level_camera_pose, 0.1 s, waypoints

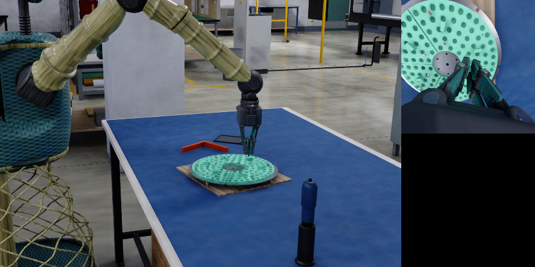R 168 553 1762, 0 100 1, 100 0 6, 6. Base. Camera 646, 0 27 96, 100 0 0
R542638691500600501600500506006 B500500500

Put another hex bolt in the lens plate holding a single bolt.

R543642685500600500600500505005 B500500499
